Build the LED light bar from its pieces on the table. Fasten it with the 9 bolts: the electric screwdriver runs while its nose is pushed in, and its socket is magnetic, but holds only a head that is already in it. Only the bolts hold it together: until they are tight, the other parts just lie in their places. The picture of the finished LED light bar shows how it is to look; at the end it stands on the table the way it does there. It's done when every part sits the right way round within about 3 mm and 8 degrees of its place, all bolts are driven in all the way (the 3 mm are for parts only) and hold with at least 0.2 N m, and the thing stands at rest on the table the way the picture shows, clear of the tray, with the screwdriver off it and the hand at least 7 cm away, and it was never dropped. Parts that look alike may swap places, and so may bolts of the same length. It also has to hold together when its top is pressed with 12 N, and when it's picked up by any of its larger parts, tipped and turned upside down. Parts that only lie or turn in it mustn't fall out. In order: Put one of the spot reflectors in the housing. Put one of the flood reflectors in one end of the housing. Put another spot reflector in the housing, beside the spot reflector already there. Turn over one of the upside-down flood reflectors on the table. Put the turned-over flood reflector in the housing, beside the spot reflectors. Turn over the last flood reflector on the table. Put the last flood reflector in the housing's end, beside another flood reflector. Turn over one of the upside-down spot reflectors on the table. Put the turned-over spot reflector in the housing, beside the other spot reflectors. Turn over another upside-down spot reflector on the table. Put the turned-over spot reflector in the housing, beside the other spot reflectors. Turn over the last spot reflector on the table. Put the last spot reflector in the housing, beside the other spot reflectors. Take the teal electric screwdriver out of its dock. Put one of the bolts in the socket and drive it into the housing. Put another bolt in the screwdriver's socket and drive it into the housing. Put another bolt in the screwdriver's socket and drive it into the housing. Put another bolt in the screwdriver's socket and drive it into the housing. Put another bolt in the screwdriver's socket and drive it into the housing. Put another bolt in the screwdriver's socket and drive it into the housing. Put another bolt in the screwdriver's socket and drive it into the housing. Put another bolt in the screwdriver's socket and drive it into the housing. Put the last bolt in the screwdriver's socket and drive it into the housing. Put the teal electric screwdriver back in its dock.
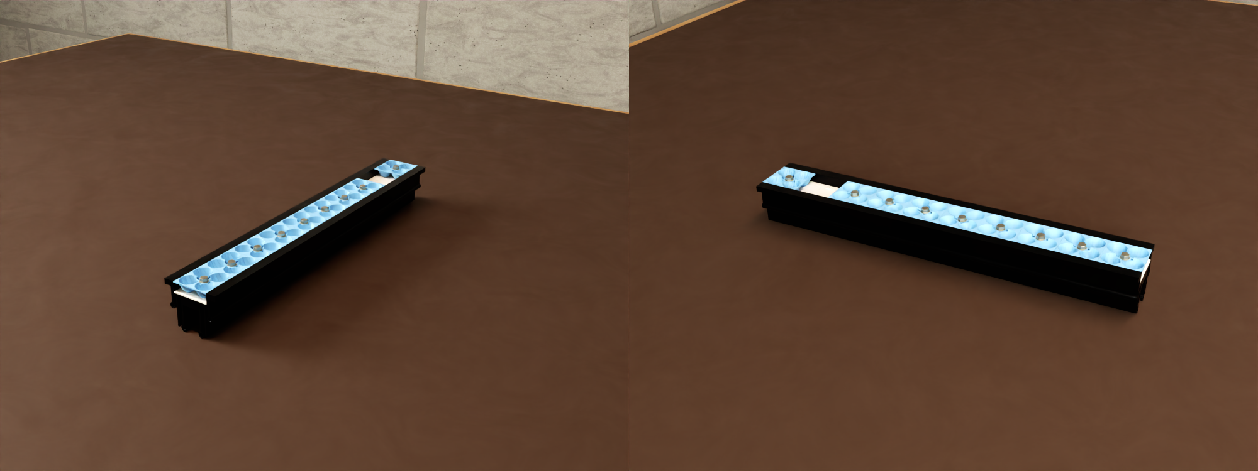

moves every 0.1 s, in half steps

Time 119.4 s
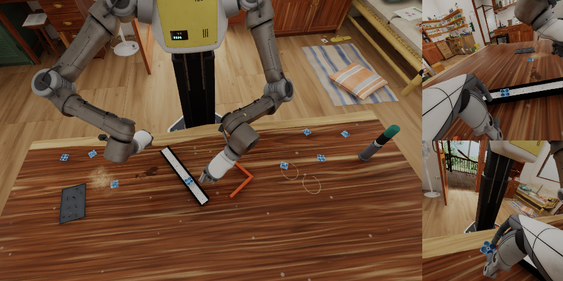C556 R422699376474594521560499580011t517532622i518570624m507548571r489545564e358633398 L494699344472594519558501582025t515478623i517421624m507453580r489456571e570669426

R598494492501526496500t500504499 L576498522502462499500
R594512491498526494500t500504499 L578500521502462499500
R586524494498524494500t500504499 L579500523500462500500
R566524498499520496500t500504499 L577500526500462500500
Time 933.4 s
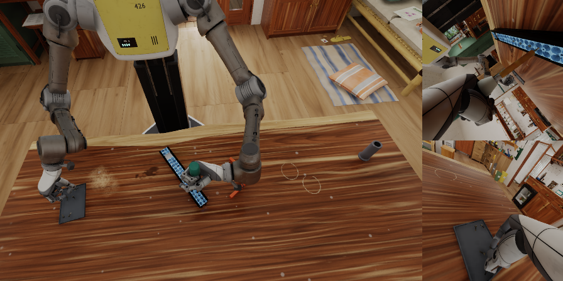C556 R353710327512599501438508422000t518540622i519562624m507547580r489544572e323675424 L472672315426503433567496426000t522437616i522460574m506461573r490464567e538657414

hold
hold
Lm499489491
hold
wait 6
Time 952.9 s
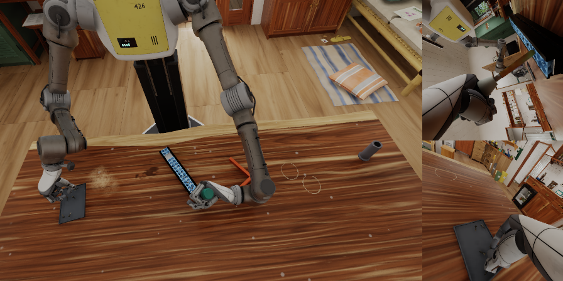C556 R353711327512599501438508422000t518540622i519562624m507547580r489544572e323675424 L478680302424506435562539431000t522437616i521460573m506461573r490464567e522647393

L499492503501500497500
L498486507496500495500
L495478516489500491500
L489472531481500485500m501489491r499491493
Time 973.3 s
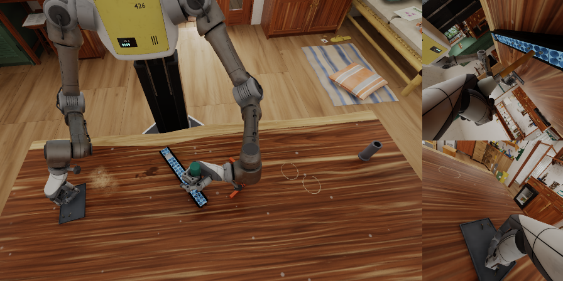C556 R356715325511599500439507421000t519544622i520556623m507548571r489545563e336682426 L472673315426503433567496426000t522437616i521460573m506461573r490464567e535660415

Rt500503499
Rt500503499
Rt500504499
Rt500504499
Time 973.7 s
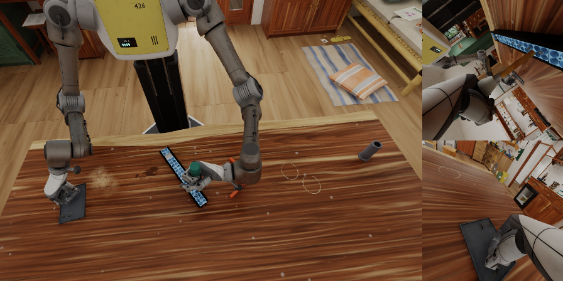C556 R356715325511599500439507421000t519544622i520556623m507548571r489545563e336682426 L472673315426503433567496426000t522437616i521460573m506461573r490464567e535660415

Rt500504499 Li501493488m500489491
Rt500503498
Rt500503498
Rt500503498
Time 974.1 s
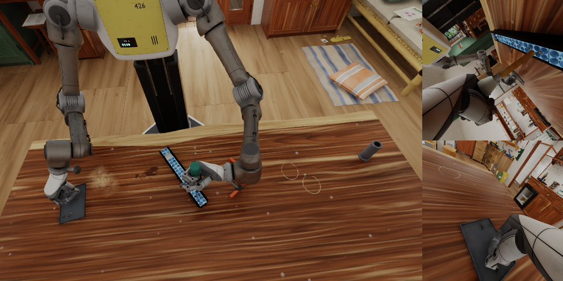C556 R356715325511599500439507421000t519544622i520556623m507548571r489545563e336682426 L472673315426503433567496426000t522437616i522460573m506461573r490464567e535660415

Rt500503498
Rt500504499
Rt500504499
Rt500504499
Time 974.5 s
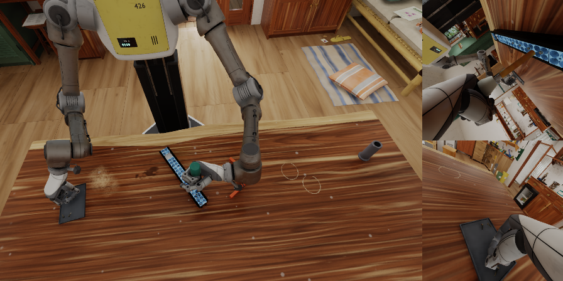C556 R356715325511599500439507421000t519545623i520556623m507548571r489545563e336682426 L472673315426503433567496426000t522437616i522460573m506461573r490464567e535660415

Rt500503498
R501498504501498502500t500503498
R504496505501494504500t500503498
R506494506504490505500t500504499
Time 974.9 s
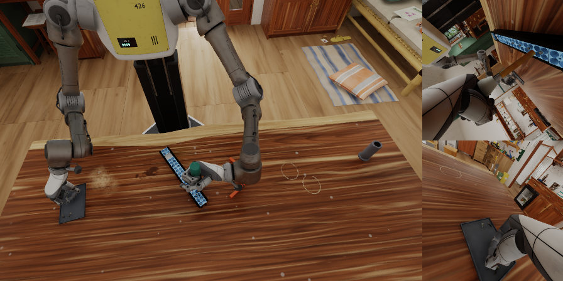C556 R356715326510600501440507420000t519544622i520556623m507548571r489545563e336681426 L472673315426503433567496426000t522437616i522460573m506461573r490464567e535660415

R511494507504486507500t500504499 Lm501490491
R513494508505484509500t500504499
R516492510505484509500t500503498
R516492510505484509500t500503498
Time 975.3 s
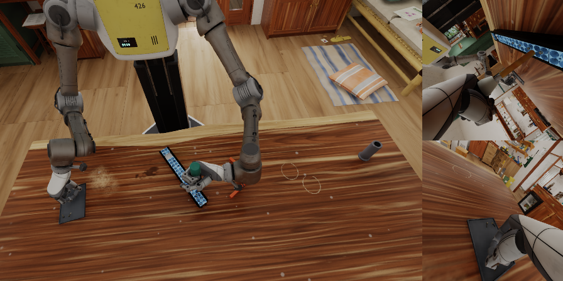C556 R359714327504600505448506415000t519545623i520556623m507548571r489545563e335681425 L472673315426503433567496426000t522437616i522460573m506461573r490464566e535660415

R514492510505482509500t500503498
R514492510505482509500t500503498 Lm500489491
R516492510505482509500t500504499 Li500493488
R518494509506482511500t500504499
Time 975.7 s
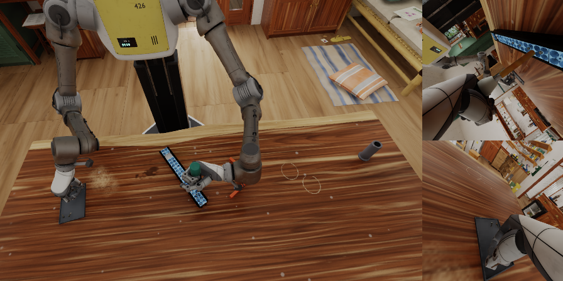C556 R361713329497600508458506409000t519544622i520556623m507548571r489545563e333680424 L472673315426503433567496426000t522437616i522460573m506461573r490464567e535660415

R515494508504482511500t500504499 Lm499490491
R516494510503482510500t500503498
R514494510503484510500t500503498 Lr499492492
R516494510504484511500t500503498
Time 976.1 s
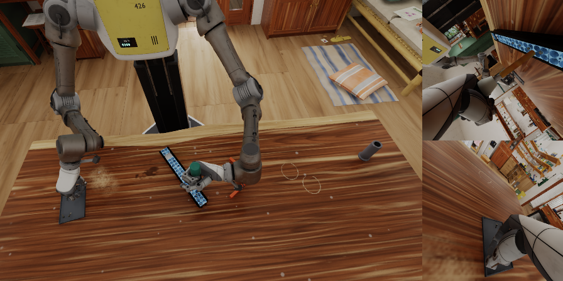C556 R364712331486599510471506405000t519544622i520556623m507548571r489545563e332679422 L472673315426503433567496426000t522437616i521460573m506461573r490464566e535660415

R518494509502482512500t500503499
R518494509501482510500t500504499
R516492512501482510500t500504499
R514492510501482510500t500503498e490490488
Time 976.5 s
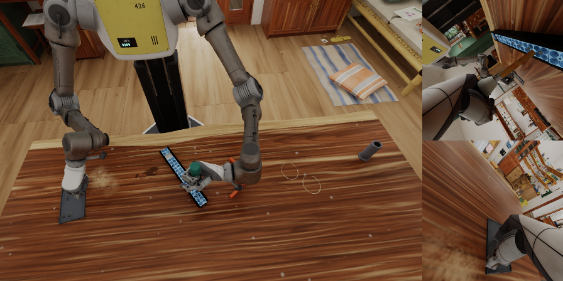C556 R367711332477597509483505402000t519545623i520556623m507548571r489545563e331678421 L472673315426503433567496426000t522437616i521460573m506461573r490464566e535660415

R516494510501482510500t500503498
R516494510501484510500t500503498
R514494512501484510500t500504499
R514494512500482513500t500504499
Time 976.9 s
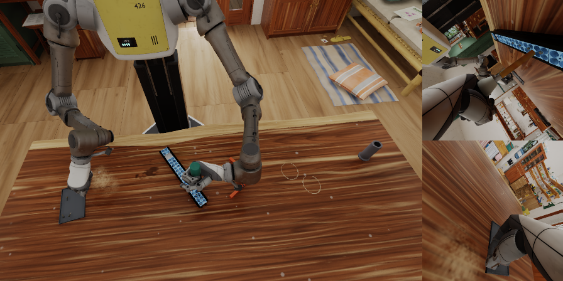C556 R370710334469595507494505400000t519544622i520556623m507548571r489545563e330676420 L472673315426503433567496426000t522437616i521460573m506461573r490464566e535660415

R514496512500482513500t500504499
R514496512499484511500t500503498 Lm500489491
R514494512499484511500t500503498 Lr499491493
R514492512499482511500t500503498
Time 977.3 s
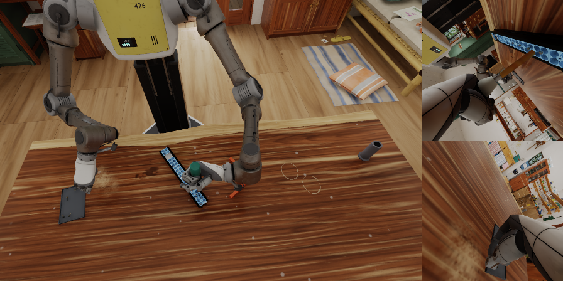C556 R373709336459591501507504400000t519544622i520556623m507548571r489545563e329675419 L472673315426503433567496426000t522437616i521460573m506461573r490464566e535660415

R514494512499482511500t500503499
R516494512497482509500t500503499
R516494512497482509500t500503499
R514494512497482511500t500503498
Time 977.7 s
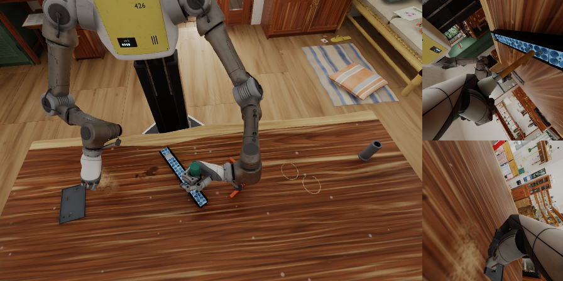C556 R375708338453588494519504402000t519544622i520556623m507548571r489545563e327675419 L472673315426503433567496426000t522437616i521460573m506461573r490464567e535660415

R514494512497484511500t500503498
R514494512497484509500t500503499
R515496514497482509500t500504499e491492492
R515496514495482510500t500504499 Li501493488
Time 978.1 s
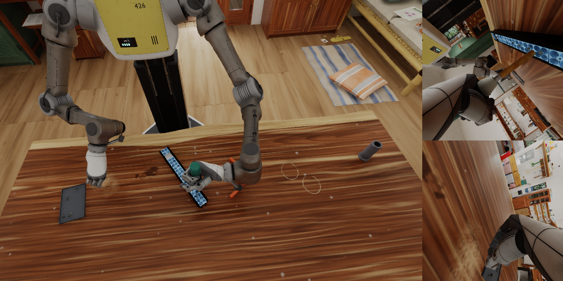C556 R378707339448584486530503405000t519544622i520556623m507548571r489545563e326674418 L472673315426503433567496426000t522437616i521460573m506461573r490464567e535660415

R512494513495482512500t500503499
R512494513495482510500t500503499i501497498 Lm501490491
R514494512495482510500t500503499
R515496514495484510500t500503498
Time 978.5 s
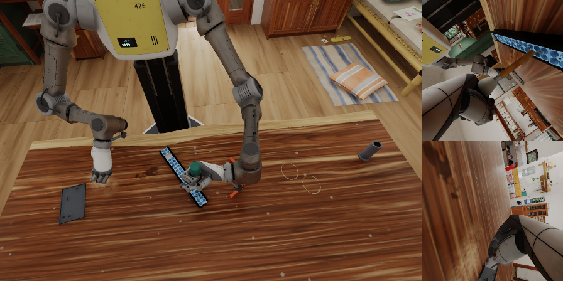C556 R381706341443579476543503410000t519544622i520556623m507548571r489545563e324672418 L472673315426503433567496426000t522437616i522460573m506461573r490464567e535660415

R512494513495484510500t499503498
R512494513492482509500t499503499
R512494513492482509500t500503499 Lr500492492
R512496513492484509500t500503499 Lm500490491
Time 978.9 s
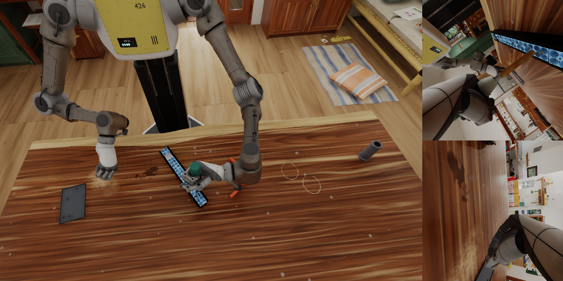C556 R384704343441572464555502416000t519544622i520556623m507548571r489545563e322672418 L472673315426503433567496426000t522437616i522460573m506461573r490464567e535660415

R514496512492484509500t500503499
R515496514494482508500t500503499
R512494513492482509500t500503499e487488492 Lm499489491
R511494513492482509500t500503499
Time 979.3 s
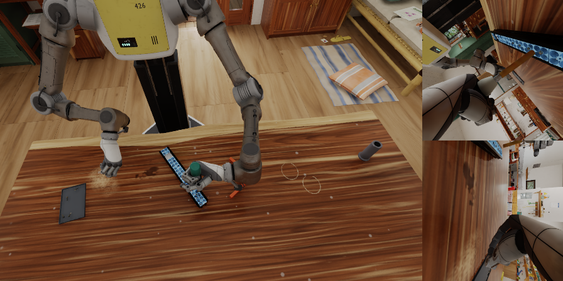C556 R387703345442566452565502424000t519544622i520556623m507548571r489545563e320670418 L472673315426503433567496426000t522437616i522460573m506461573r490464566e535660415

R511496513492482507500t500503499
R512496513492484507500t500503499 Lr499492492
R512496513492484507500t500503499
R512496513492482507500t500503499 L497486503
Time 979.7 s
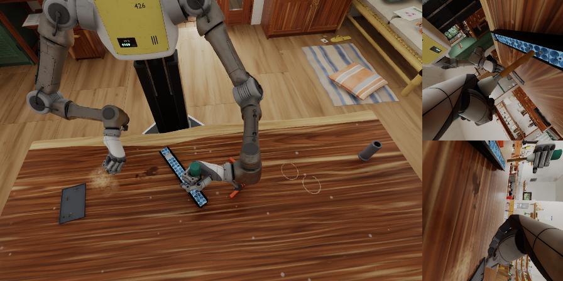C556 R390702347445560442574501432000t519544622i520556623m507548571r489545563e318669418 L472673315426503433567496426000t522437616i522460573m506461573r490464566e535660415

R512496513490482507500t500503499 L491472505i500493488
R513496515490482507500t500503499 L475452512499502498500
R512496513489484506500t500503499 L458438520
R511496513489482506500t500503499 L440438528501504497500e504496501
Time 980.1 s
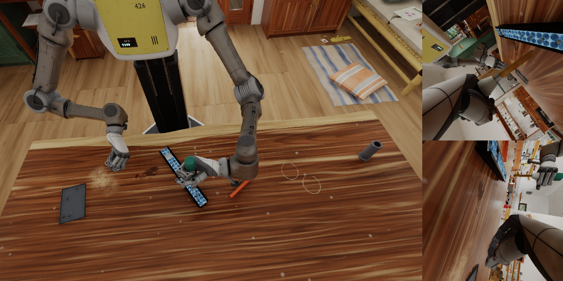C556 R394701349450552431582501442000t519544622i520556623m507548571r489545563e315667418 L468664317425503434566495425000t522437616i521460573m506461573r490464566e536660416

R510496512489482506500t500503499 L423446535502506499500
R512496511491482505500t500503499 L413456538500506500500r499491493e491506497
R512496511491484505500t500503499 L410464539500506500500
R512494513489482506500t500503499 L407474538
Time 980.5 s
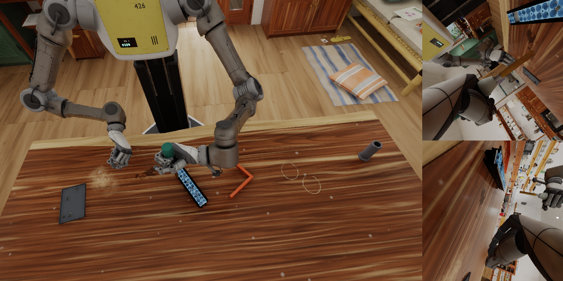C556 R396700350458545421588500453000t519544622i520556623m507548571r489545563e313666418 L450655324423504437563495423000t522437616i521460573m506461573r490464567e535661416

R511494513489482504500t500503499e487484493 L403484539500506500500e472512492
R510494512489482504500t500503499 L402490542500506500500
R510496512489482504500t500503499 L404494541500506500500
R512496513489482504500t500503499 L404498541500506500500m500490491
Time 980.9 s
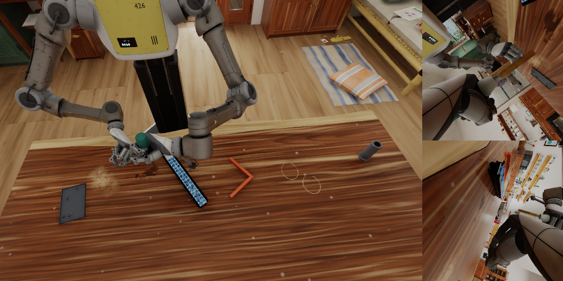C556 R399699352466538414593500463000t519545622i520556623m507548571r489545563e310663418 L432653331421503439561495421000t522437616i521460573m506461573r490464567e528664415

R512496513489484504500 L404498541e462512487
R512494511488484502500 L405498545502504499500
R512494511488482502500 L406498547502506499500
R512494511488482502500 L409498544499506498500
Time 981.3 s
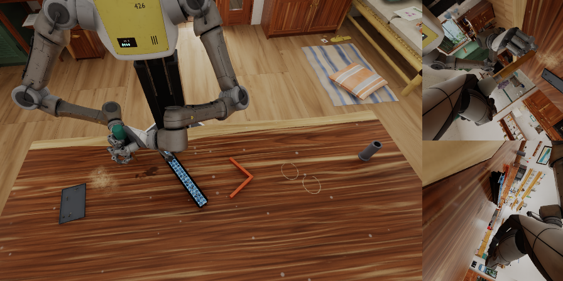C556 R402698354478529407597499476000t519545622i520556623m507548571r489545563e308661418 L409653341418503442558496418000t522437616i521460573m506461573r490464567e520667413

R509496510490484501500 L416500539499506498500
R509496508492488501500 L436512531m501490491r499492492
R506498506494492500500 L460526519502502499500
L482528510
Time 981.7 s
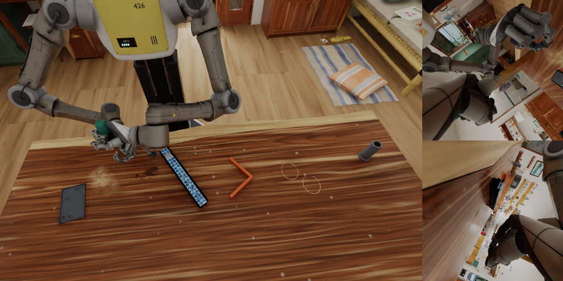C556 R404697355486523404599498485000t519545622i520556623m507548571r489545563e306659417 L395656347417503445555495417000t522437616i521460573m506461573r490464566e512670412

R503498503500498500500 L497520503
R503496501501498502500 L503510501
Li501493488
R501498502
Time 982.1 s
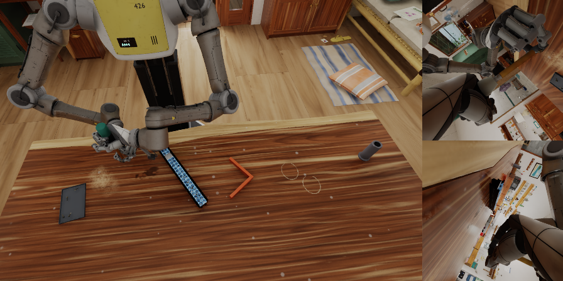C556 R404697355487523403599499486000t519545622i520556623m507548571r489545563e306659417 L394659347417503445555496417000t522437616i522460573m506461573r490464566e511671413

Lm500489491
hold
hold
hold
hold
Lm499489492
hold
Lr500491493
hold
hold
hold
Lm500490491
hold
hold
Lr499492493
hold
hold
Li500493488
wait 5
Lr499492492
hold
hold
hold
Rt501503499
Ri500498499
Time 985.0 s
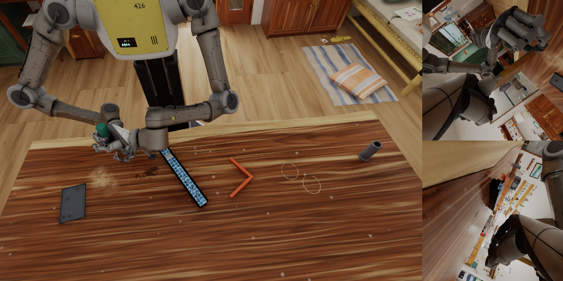C556 R404697355487523403599499486000t519545622i520556623m507548571r489545563e306659417 L394659347417503445555496417000t522437616i521460573m506461573r490464566e511671413

hold
Rt501503499
Rt501503499
Lm501490491
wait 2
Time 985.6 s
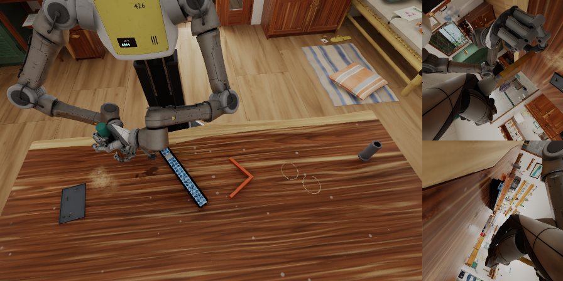C556 R404697355487523403599499486000t519545622i520556623m507548571r489545563e306659417 L394659347417503445555496417000t522437616i522460573m506461573r490464566e511671413

hold
hold
hold
Lm500490491
Li501493488
hold
Lr499491493
Lm499489491
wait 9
Lm500489491
Lr500492493
hold
hold
hold
Li500493488
hold
hold
Lm501489491
hold
hold
Lr499492492
hold
hold
Lm500489491
hold
Lm499489491
hold
hold
L499498504499502498500
L495498506497504499500
